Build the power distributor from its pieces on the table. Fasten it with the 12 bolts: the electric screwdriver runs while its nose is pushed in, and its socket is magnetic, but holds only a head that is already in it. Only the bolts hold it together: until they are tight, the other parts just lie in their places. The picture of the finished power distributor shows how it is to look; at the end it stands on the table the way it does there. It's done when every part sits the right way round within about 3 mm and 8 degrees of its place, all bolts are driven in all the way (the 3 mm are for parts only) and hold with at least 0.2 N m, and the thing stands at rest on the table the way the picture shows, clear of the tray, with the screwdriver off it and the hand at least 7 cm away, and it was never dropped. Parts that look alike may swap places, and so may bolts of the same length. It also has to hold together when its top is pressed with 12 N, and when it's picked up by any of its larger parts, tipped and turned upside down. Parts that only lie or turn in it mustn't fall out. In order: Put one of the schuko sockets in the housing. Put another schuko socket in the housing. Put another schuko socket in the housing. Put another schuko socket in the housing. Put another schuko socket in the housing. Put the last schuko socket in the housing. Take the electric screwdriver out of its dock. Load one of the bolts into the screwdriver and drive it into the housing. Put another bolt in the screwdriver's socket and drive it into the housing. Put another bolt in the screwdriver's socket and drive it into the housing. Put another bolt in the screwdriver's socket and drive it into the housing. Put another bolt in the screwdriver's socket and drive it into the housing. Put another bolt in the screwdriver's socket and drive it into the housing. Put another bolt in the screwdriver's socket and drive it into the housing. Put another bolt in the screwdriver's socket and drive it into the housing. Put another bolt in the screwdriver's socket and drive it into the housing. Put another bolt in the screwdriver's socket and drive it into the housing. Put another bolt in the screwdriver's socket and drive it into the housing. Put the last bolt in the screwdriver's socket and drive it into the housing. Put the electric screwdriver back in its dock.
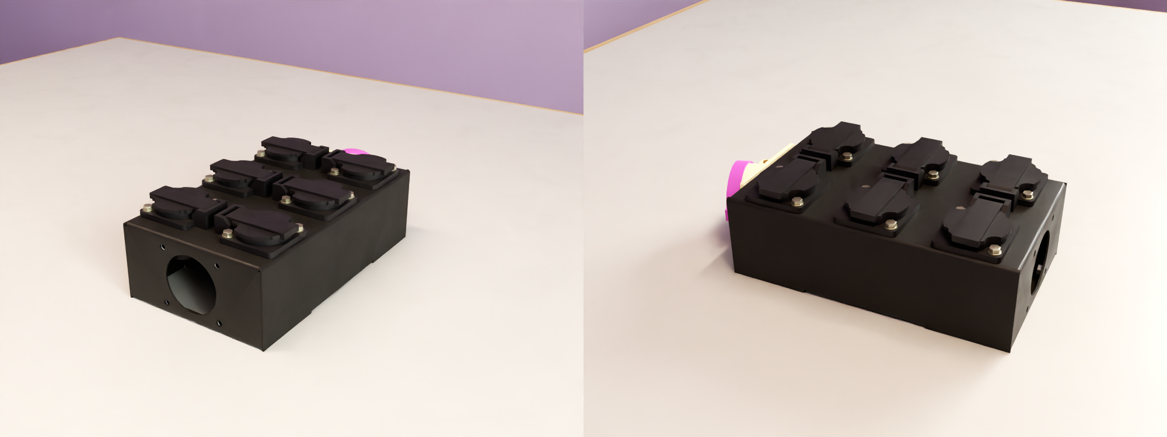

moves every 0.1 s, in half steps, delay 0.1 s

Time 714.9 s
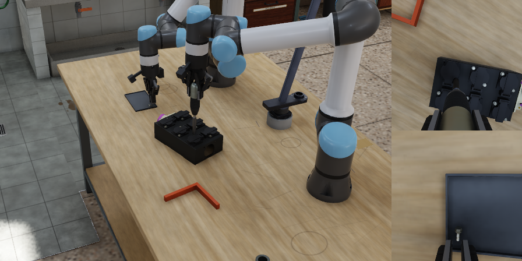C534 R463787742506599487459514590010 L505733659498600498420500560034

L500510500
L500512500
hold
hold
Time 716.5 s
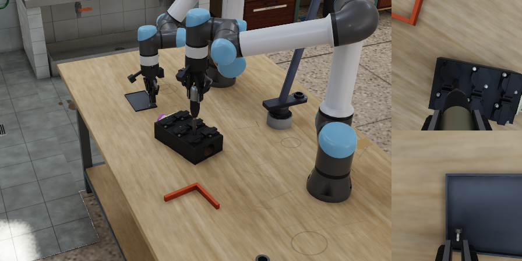C534 R463787742506599487459514590010 L505735659499600498420500560034

L502510501
hold
L500510500
hold
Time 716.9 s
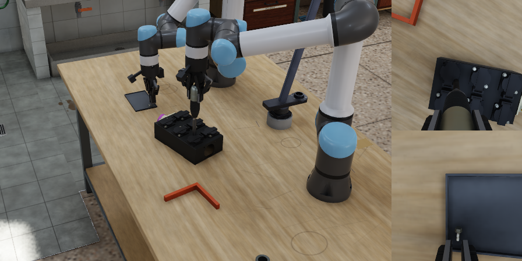C534 R463787742506599487459514590010 L505735659498600498420500560034

hold
hold
L502510501
hold
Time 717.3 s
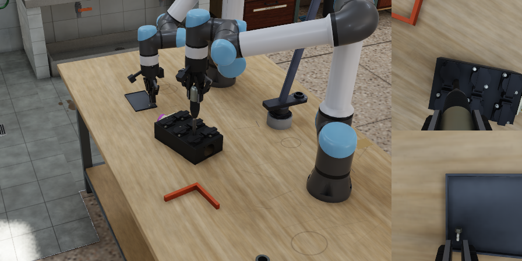C534 R463787742506599487459514590010 L505735659499600498420500560034

L500510500
hold
L501510498
hold
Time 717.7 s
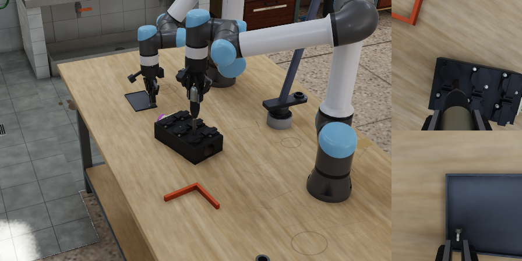C534 R463787742506599487459514590010 L505736659499600498420500560034

L502510501
hold
hold
L500512500
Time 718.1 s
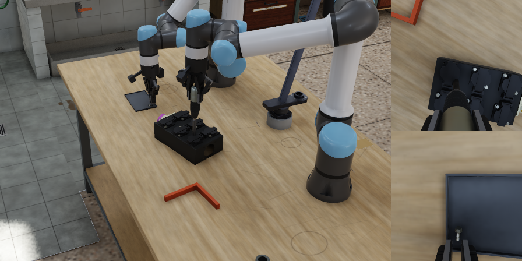C534 R463787742506599487459514590010 L505736659498600498420500560034

hold
hold
hold
hold
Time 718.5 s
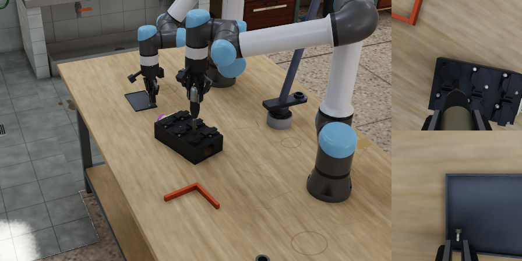C534 R463787742506599487459514590010 L505736659499600498420500560034

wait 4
L502506501
L502500501
L500484500
L499466502
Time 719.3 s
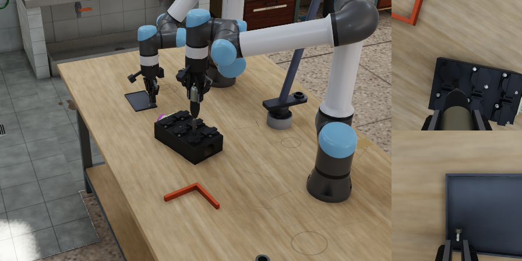C534 R463787742506599487459514590010 L505735659498600498420500560034

L496454524500498500500
L492452552500496500500
L487466575500494500500
L486478591500492500500
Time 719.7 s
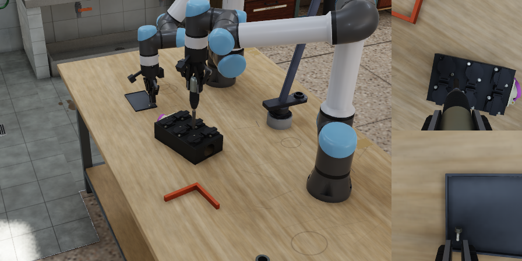C534 R463787742506599487459514590010 L504726667498600498419499559034

L485484596501492498500
L484484597502492501500
L484486597502492501500
L484484597502492501500
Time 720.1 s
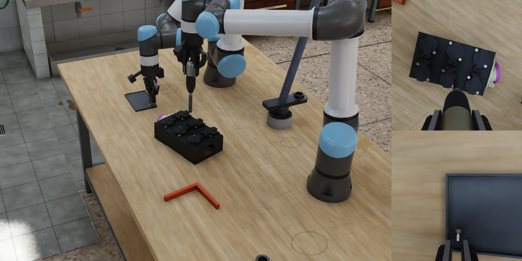C534 R463787742506599487459514590010 L501723688498600498415500553034

L483484599503492499500
L483484599503492499500
L489490579500494500500
L494492553500496500500
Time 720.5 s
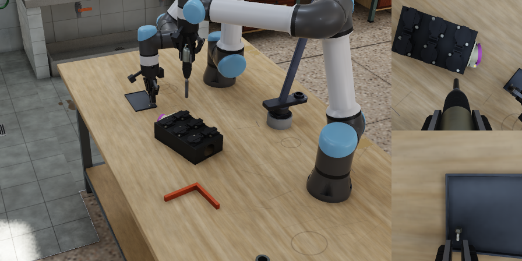C534 R463787742506599487459514590010 L498719709499600498412500548034

L494494527
L497496508
L500498500
hold
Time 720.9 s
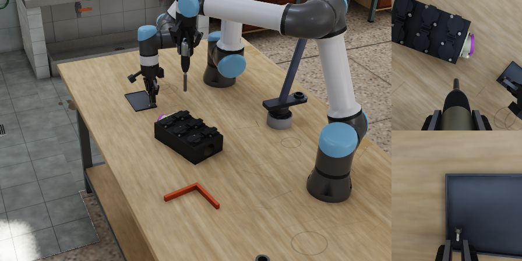C534 R463787742506599487459514590010 L497719714499600498412500547034

hold
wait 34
R498504499
R497506498500502500500
R498508499
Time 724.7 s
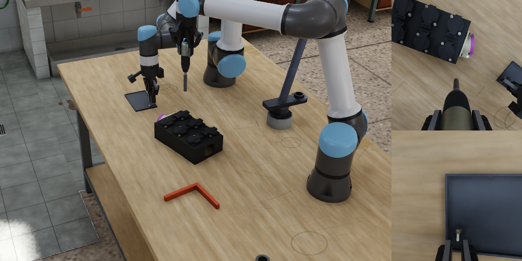C534 R463788742506599487459514590010 L497719714499600498412500547034

R500508500
R500510500
R500510500
R500508500
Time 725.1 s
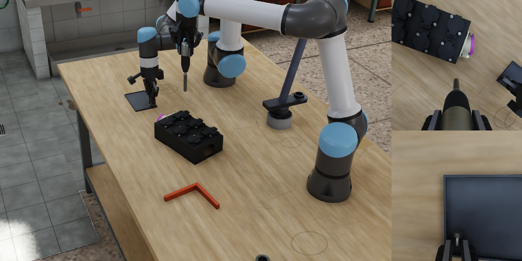C534 R462790742506599487460514590010 L497719714499600498412500547034

R500506500
R500500500
hold
hold
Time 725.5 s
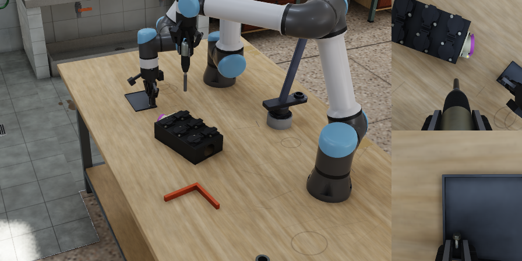C534 R462790742506599487460514590010 L497719714499600498412500547034

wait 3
R500500500500500500503
R500502500500500500503
R500504500500500500496
hold
R500504500500500500493
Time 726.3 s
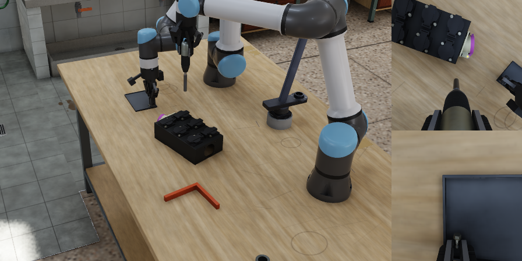C534 R462790742506599487460515590007 L497719714499600498412500547034

hold
hold
hold
hold
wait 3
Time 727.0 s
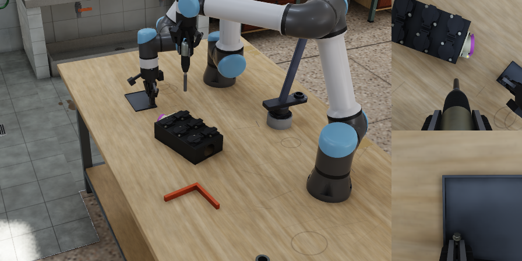C534 R462790742506599487460515590003 L497719714499600498412500547034

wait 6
R502492501
R502476501501498498500
R505468496499488494500
R510470492497476491500
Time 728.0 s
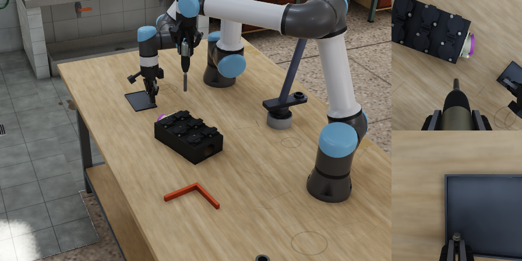C534 R463786742507599487456515589003 L497719714499600498412500547034

R511478490493468488500
R511484490492466487500
R511490490491466485500
R511492490490468486500
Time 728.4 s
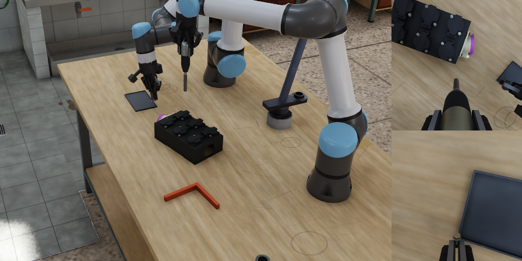C534 R465782740520597485438524574003 L497719714499600498412500547034

R511494490487466487500
R513494492487468487500
R511494490487468487500
R511494490486468488500
